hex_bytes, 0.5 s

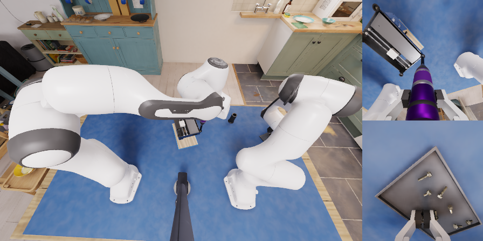R 693 885 454, 0 100 0, -27 0 -96, 3. L 119 521 385, 0 100 1, 89 0 -46, 37. Camera 901, 0 83 55, 100 0 0

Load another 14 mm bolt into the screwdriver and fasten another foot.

800800800800800800ECC8018007CA800800800FFF
